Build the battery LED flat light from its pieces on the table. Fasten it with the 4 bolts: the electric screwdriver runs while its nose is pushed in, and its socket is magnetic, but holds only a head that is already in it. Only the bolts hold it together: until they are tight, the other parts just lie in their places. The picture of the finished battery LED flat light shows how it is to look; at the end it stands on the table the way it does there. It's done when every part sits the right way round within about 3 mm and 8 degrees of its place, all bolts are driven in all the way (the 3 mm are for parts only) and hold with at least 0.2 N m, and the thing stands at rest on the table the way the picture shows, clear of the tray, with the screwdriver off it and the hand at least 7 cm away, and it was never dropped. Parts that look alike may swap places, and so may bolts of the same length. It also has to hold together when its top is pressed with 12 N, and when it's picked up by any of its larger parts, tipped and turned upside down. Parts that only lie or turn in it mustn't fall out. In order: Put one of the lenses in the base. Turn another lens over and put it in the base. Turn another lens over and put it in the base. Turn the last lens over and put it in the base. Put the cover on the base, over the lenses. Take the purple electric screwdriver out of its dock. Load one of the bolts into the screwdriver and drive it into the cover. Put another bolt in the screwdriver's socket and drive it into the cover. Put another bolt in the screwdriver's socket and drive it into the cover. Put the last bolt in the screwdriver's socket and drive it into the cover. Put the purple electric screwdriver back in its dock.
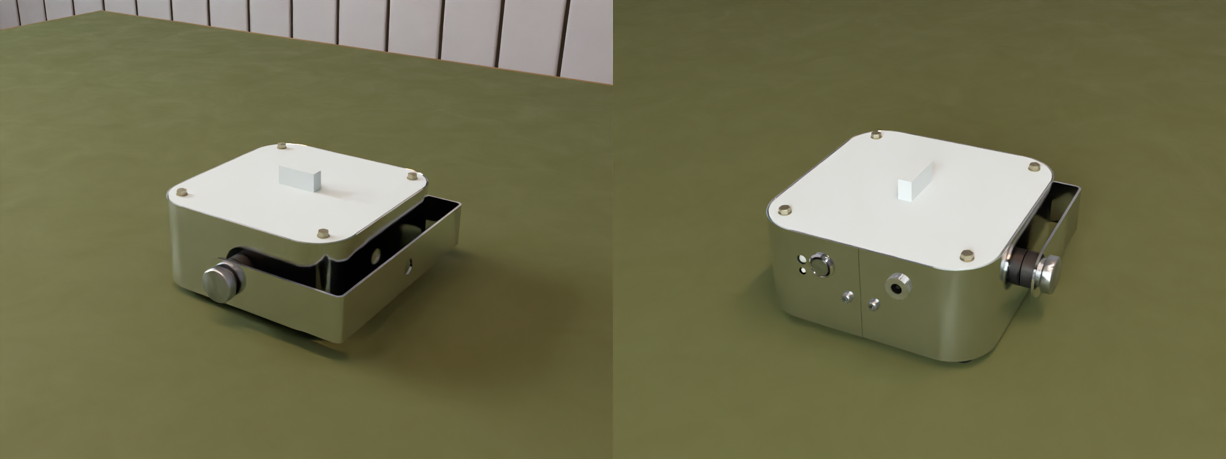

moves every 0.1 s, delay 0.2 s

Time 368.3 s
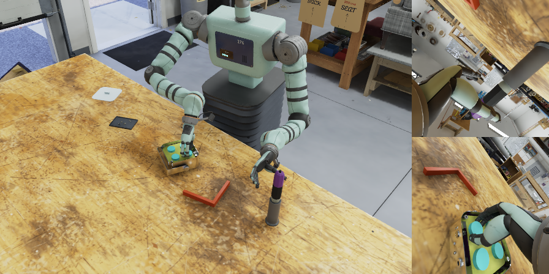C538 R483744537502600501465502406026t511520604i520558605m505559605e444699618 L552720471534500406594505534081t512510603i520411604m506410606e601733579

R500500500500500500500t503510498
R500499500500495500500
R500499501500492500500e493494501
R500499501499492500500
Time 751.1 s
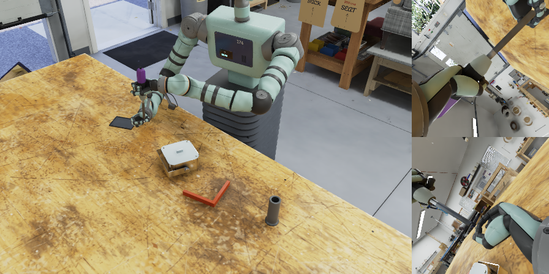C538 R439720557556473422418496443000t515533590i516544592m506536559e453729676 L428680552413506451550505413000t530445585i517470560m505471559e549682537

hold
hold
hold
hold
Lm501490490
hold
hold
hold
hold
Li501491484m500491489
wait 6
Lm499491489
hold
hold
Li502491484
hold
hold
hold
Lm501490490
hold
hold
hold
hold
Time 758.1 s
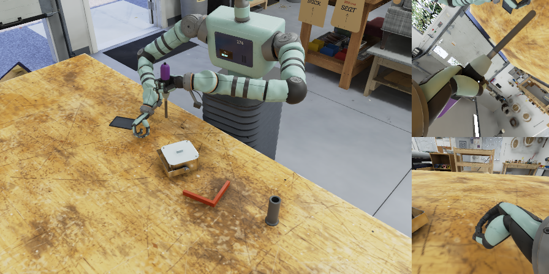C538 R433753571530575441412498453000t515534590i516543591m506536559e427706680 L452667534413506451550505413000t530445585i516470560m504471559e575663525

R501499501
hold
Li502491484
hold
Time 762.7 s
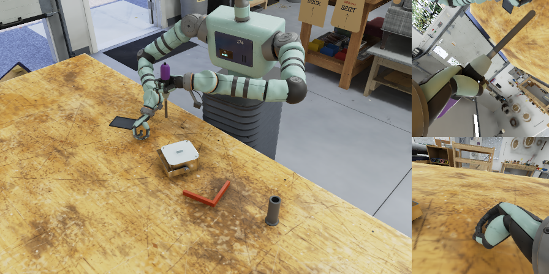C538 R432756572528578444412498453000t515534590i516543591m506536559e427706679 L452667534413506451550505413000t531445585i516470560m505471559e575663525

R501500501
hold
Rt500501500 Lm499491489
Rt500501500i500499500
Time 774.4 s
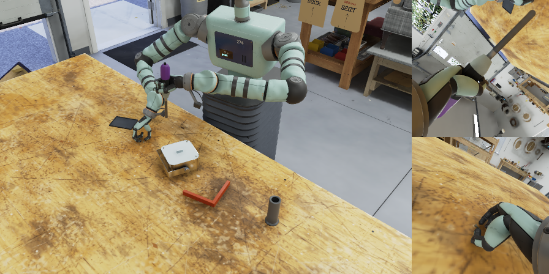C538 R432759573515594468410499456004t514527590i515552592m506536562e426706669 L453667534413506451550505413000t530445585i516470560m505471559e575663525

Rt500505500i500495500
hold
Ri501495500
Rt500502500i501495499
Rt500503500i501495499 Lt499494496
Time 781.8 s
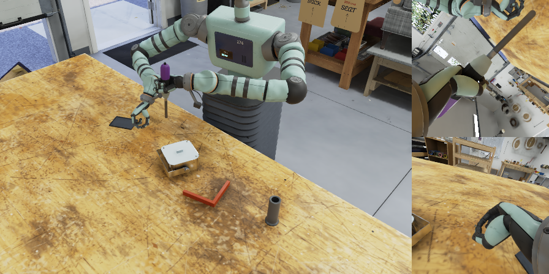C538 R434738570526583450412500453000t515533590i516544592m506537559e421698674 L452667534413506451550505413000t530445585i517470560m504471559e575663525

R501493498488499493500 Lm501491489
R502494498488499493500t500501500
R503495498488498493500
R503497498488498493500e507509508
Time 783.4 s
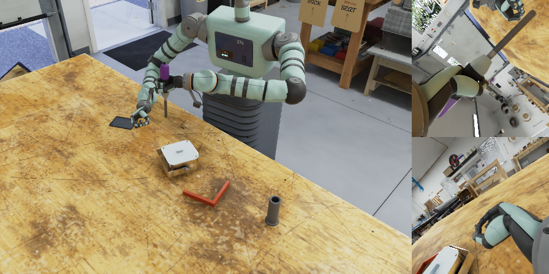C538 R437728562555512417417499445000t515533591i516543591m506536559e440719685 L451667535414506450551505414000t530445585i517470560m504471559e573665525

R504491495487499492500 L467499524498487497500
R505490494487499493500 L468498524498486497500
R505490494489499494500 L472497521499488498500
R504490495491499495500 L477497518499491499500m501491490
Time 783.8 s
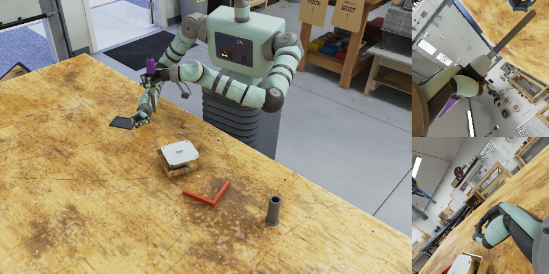C538 R438724560556490418418498444000t515533591i516543591m506536559e447725681 L438667543422507438563501422000t530445585i517470560m504471559e555678532

R504492496493499496500 L487497512
R503494498496500497500
R502496499498500499500 Lt499493496
hold
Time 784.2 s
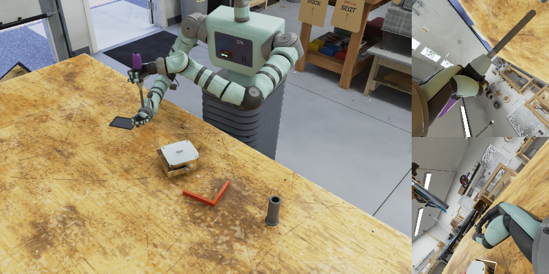C538 R439720558556474422418496443000t515533591i516543591m506536559e452729677 L428667550431508428572498431000t530445585i517470559m505471559e541681541

hold
R501498501
hold
hold
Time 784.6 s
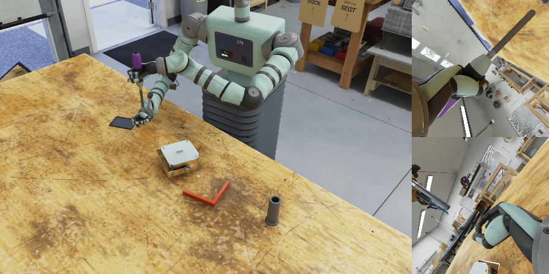C538 R439720558556472422418496443000t515533591i516543591m506536559e453729676 L428667550431507428572498431000t531445585i517470559m505471559e541681541

Lt498494496
hold
Li501491484
Rt501501499
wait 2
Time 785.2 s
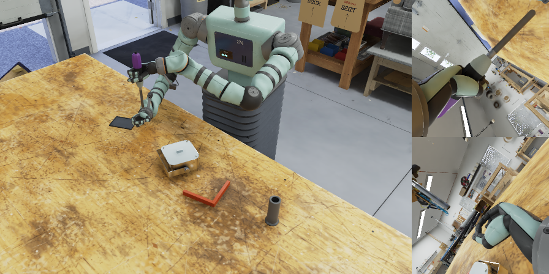C538 R439720558556472422418496443000t515533591i516543591m506536559e453729676 L428667550431507428572498431000t531445585i516470559m505471559e541681541

hold
hold
hold
hold
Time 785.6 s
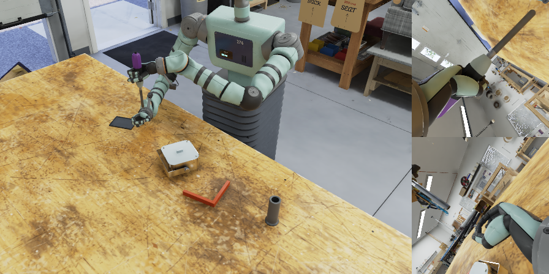C538 R439720558556472422418496443000t516533590i516543591m506536559e453729676 L428667550431507428572498431000t531445585i516470559m505471559e541681541

hold
hold
Lt497494497
Lm500490490
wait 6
Rt499501500
Lm500491489
hold
Rt500501499
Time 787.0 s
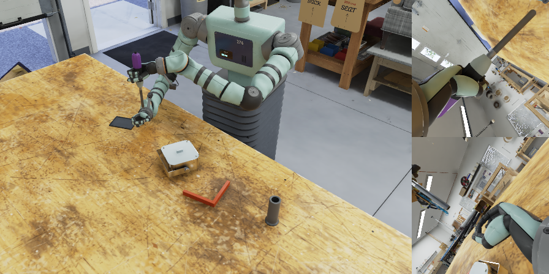C538 R439720558556472422418496443000t516533590i516543591m506536559e453729676 L428667550431507428572498431000t530445586i516470559m505471559e541681541

hold
Ri500499500
hold
L501498501501499500500
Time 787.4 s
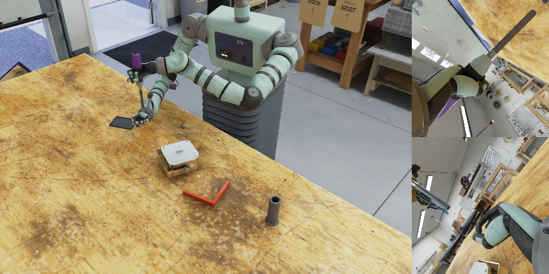C538 R439720558556472422418496443000t515533590i516543591m506536559e453729676 L428667550431507428572498431000t530445586i516470559m504471559e541681541

L502499500501498500500i502491485
L503501499501496500500
L503506499501493499500t499494496
L504510498501490499500
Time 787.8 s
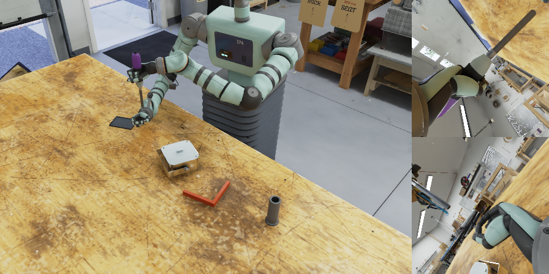C538 R439720558556472422418496443000t515533590i516543592m506536559e453729676 L428667550432508427573499432000t530445586i516470559m504471559e540682542

L505513497502486500500
L505515497502484500500e491516516
L505516497502484499500e492510513
L505515497502486499500
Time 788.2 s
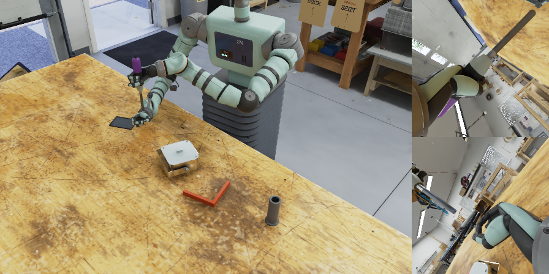C538 R439720558556472422418496443000t515533590i516543592m506536559e453729676 L429672548444509418582499443000t531445586i517470559m504471559e538688547

L504511499501491500500
L503508500501496500500
L502505500501498500500
L501502500
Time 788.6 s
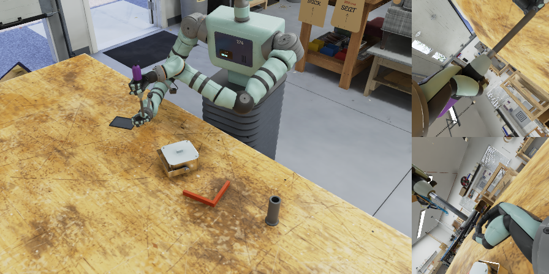C538 R439720558556472422418496443000t515533590i516543592m506536559e453729676 L431679546460511409592499460000t531445586i517470559m505471559e535693552

hold
L502498501
hold
hold
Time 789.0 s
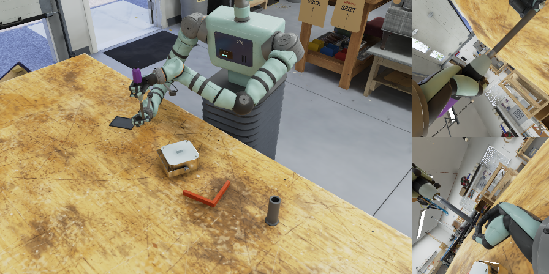C538 R439720558556472422418496443000t515533590i516543592m506536559e453729676 L431681546462511408592500462000t531445586i517470559m505471559e535694553

hold
Lt498495496
hold
hold
hold
Lm500490490
hold
hold
Lt498495498
hold
hold
Li501491484
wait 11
L503500500500497500500t498494496
L505502500500494500500i502491484
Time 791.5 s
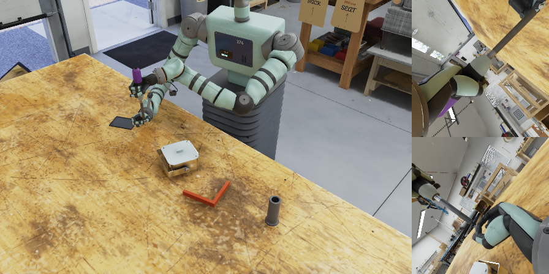C538 R439720558556472422418496443000t515533590i516543592m506536559e453729676 L431681546462512408592500462000t530445586i516470559m504471559e535694553

L506502500501493500500
L506501500501494500500
Lm501491489
L503498500
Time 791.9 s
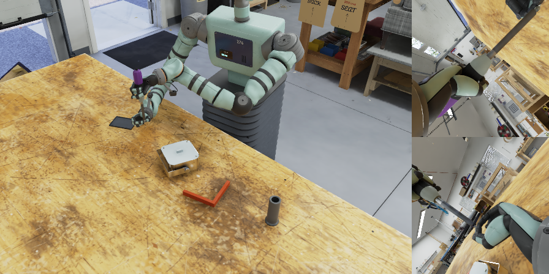C538 R439720558556472422418496443000t515533590i516543592m506536559e453729676 L433683545469512406595500469000t530445586i517470559m504471559e535696555

hold
hold
hold
Lm500491489
L502498501
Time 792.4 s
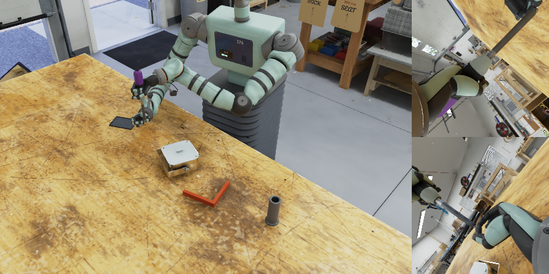C538 R439720558556472422418496443000t515533590i516543592m506536559e453729676 L433683545471512405596500471000t530445586i517470559m505471559e534697556

L502499501
L501500501
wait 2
L502499501
Li502491485
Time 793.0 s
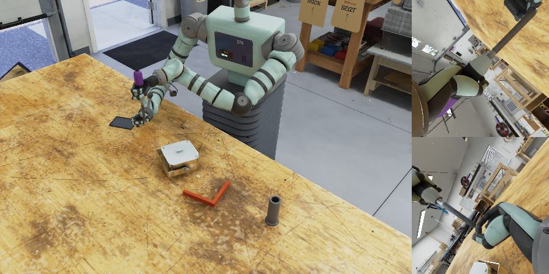C538 R439720558556472422418496443000t515533590i516543592m506536559e453729676 L433684546471512405596500471000t530445586i517470559m505471559e534697556

Lm499491490
L501496500
L502494500t498494496
L502493500
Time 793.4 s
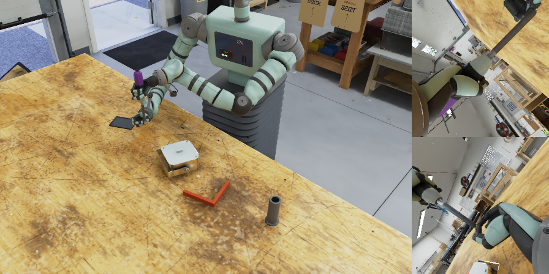C538 R439720558556472422418496443000t515533590i516543592m506536559e453729676 L433684546471512405596500470000t530445586i517470559m505471559e535697556

L502492500
L502493500
Lm501491490
hold
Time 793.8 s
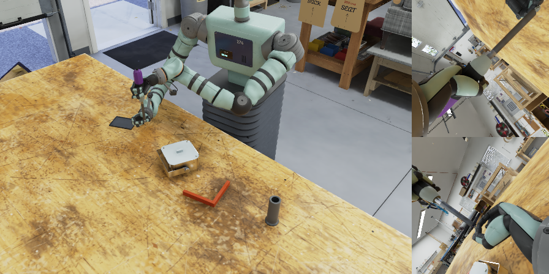C538 R439720558556472422418496443000t515533590i516543592m506536559e453729676 L433682545471512405596500470000t530445585i517470559m504471559e534696556

hold
Li501491485
hold
hold
Lt498493496
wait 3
Lm500491490
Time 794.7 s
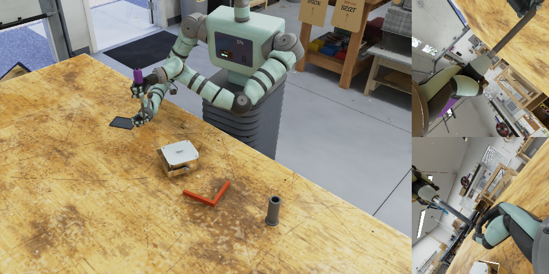C538 R439720558556472422418496443000t515533590i516543592m506536559e453729676 L433681545471512405596500470000t530445585i516470559m505471559e534696556

Lt498494496
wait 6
Lm499491490
hold
hold
hold
hold
hold
Li502491484m501491490
Lt498494497
hold
hold
L503498501500499501500
L504498501
L506498501501499502500
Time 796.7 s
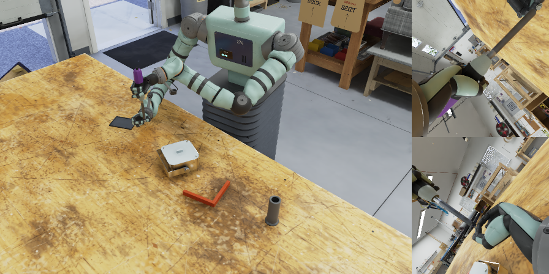C538 R439720558556472422418496443000t515533590i516543592m506536559e453729676 L433681545471512405596500470000t530445586i517470559m505471559e534696556

L508498500501498504500
L510498500501497505500
L512498501500497506500
L511498501500497506500
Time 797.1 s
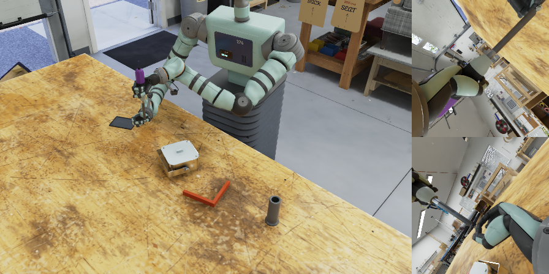C538 R439720558556472422418496443000t515533590i516543592m506536559e453729676 L435682545472511405596503472000t530445586i517470559m505471559e535698556

L509499500501497505500
L506499501501498504500
L504499501
L503498501500499501500
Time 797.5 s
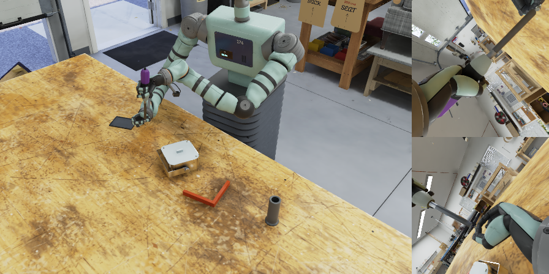C538 R439720558556472422418496443000t515533590i516543592m506536559e453729676 L439682545476509403597512477000t530445586i517470559m505471559e538702557

L503498500
Lt498494495
hold
hold
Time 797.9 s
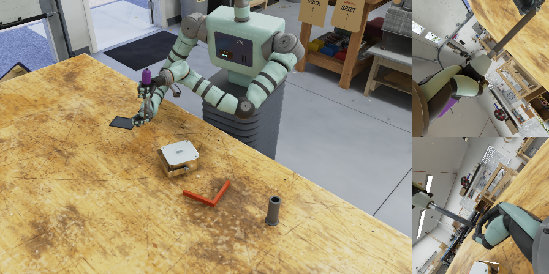C538 R439720558556472422418496443000t515533590i516543592m506536559e453729676 L440682545477509403597514478000t530445586i517470559m505471559e538703558

hold
hold
hold
Lt499495497
hold
Lm499491489
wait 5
Lm500491490
hold
Lm501491490
hold
hold
hold
Lt498494497i501491485
hold
hold
hold
L501500500501501500500
L500502499501502500500
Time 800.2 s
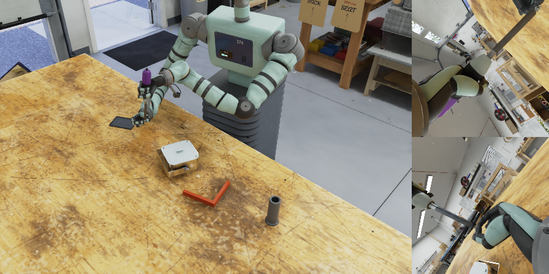C538 R439720558556472422418496443000t515533590i516543592m506536559e453729676 L440682545477508403597514478000t530445585i516470559m505471559e538703558

hold
hold
hold
Lt497494497
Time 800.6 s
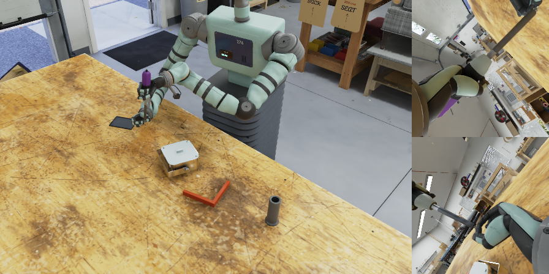C538 R439720558556472422418496443000t515533590i516543592m506536559e453729676 L439683545475509404596514476000t530445586i516470559m505471559e539703557

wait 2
Lm499491490
L501499500t498494496i502491485
L501500500
L502500501
L502500501
L501500501
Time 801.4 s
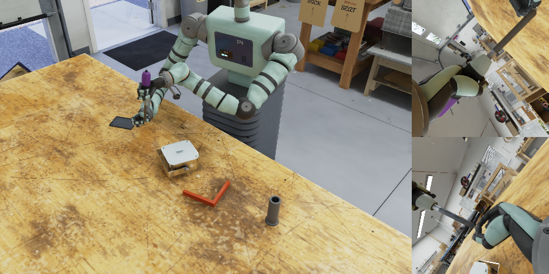C538 R439720558556472422418496443000t515533590i516543592m506536559e453729676 L439684545475509404596514476000t530445586i516470559m504471559e539703557

Ri500498499 Lm501491490
Lt499494496
L502496500
R502497500 L503494500
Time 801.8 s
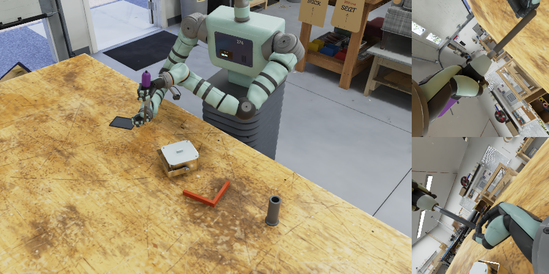C538 R439720558556472422418496443000t515533590i516543592m506536559e453729676 L439684545475509404596514476000t530445586i516470559m504471559e539703557

Ri500499499 L503492500
L502492500e499495496
L502494501
hold
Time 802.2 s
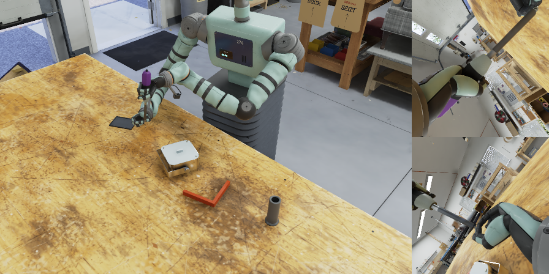C538 R439719558556472422418496443000t515533590i516543592m506536559e453729676 L439682545475509404596514476000t530445586i517470559m505471559e539703557

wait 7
Lm499491490
hold
hold
hold
hold
hold
Lm500491490
hold
hold
Lm501491490
hold
hold
hold
hold
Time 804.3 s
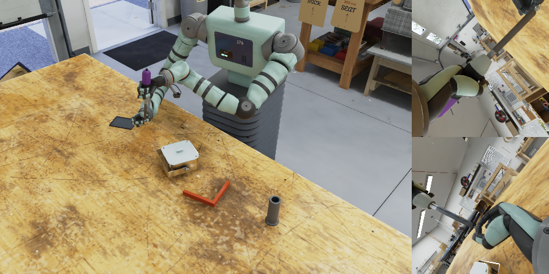C538 R439719558556472422418496443000t515533590i516543591m506536559e453729676 L439682545475509404596514476000t530445586i517470559m505471559e539702556

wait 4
L501499500i501491484
L500501500m500491489
L501501500
hold
hold
hold
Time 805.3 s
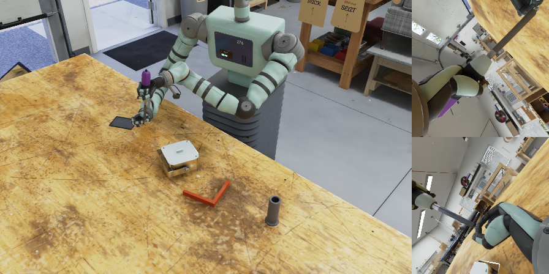C538 R439719558556472422418496443000t515533590i516543591m506536559e453729676 L439683545475509404596514476000t530445586i516470559m505471559e539702556

Lm499491490
hold
L501498501
L501499501
L501500501
hold
Li502491485m501491490
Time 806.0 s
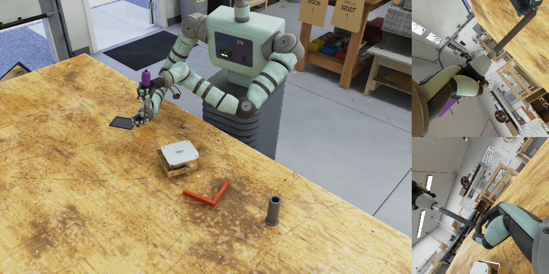C538 R439719558556472422418496443000t515533590i516543591m506536559e453729676 L439683545475509404596514476000t530445586i516470559m504471559e539702556

L502499501
hold
hold
L502497500
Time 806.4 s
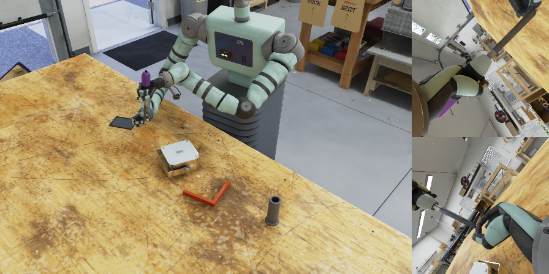C538 R439719558556472422418496443000t515533590i516543591m506536559e453729676 L439684545475509404596514476000t530445586i517470559m505471559e539703557

L502495500
L502493500
L502492501
L502492501
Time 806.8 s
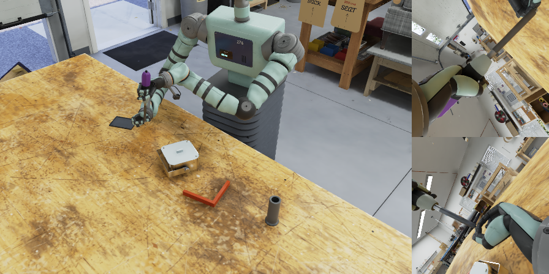C538 R439719558556472422418496443000t515533590i516543591m506536559e453729676 L439683545475509404596514476000t530445586i517470559m505471559e539702556

R501499501
hold
hold
hold
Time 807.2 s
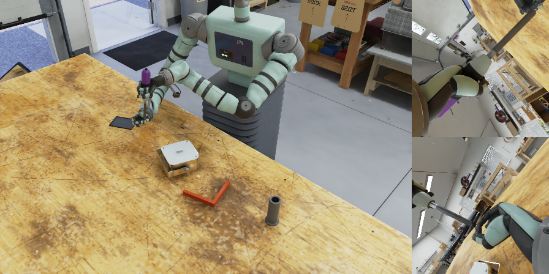C538 R439720558556472422418496443000t515533590i516543591m506536559e453729676 L439681545475509404596514476000t530445586i517470559m505471559e538702556

hold
Lm499491490
hold
L502496501
L502493501
L502488500
L502483500t498494497
L502478501m500491490
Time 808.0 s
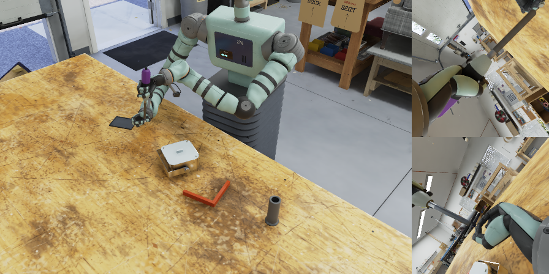C538 R439720558556472422418496443000t515533590i516543591m506536559e453729676 L439680545475509404596514476000t530445586i517470559m504471559e538702556

L502475501
L502477501m501491490e495488496
L502481500e497485492
L502486500
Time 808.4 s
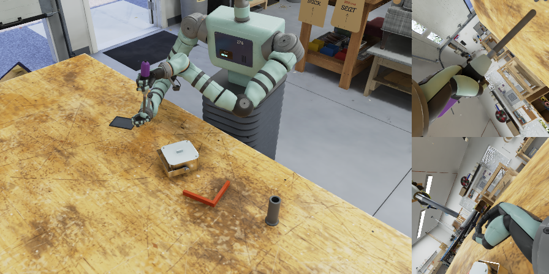C538 R439720558556472422418496443000t515533590i516543591m506536559e453729676 L439672545475509404596514476000t530446586i517470559m504471559e536698556

L502490500t497493496e500490493
hold
hold
Lt498493495
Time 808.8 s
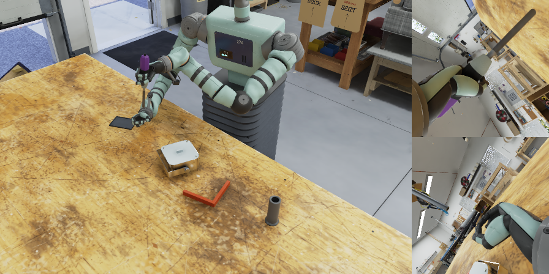C538 R439720558556472422418496443000t515533590i516543591m506536559e453729676 L439667545475509404596514476000t530446586i517470559m505471559e534693553

hold
hold
Li501491484
hold
hold
hold
Lm499491489
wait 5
Li502491484m501491490
Lt499494496
hold
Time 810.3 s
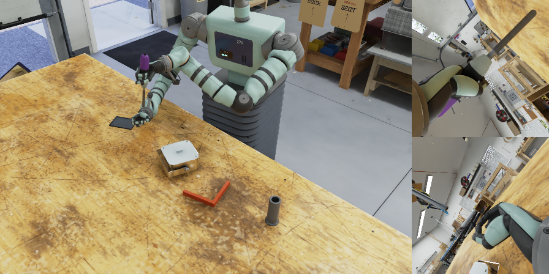C538 R439720558556472422418496443000t515533590i516543591m506536559e453729676 L439667544475509404596514476000t530445586i516470559m504471559e534693553

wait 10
Lm499490490
hold
hold
hold
hold
Lm500491490
hold
Lt498494497
hold
Lm501491490
hold
hold
hold
Lm500491489
hold
Lt497494496i501491485
hold
hold
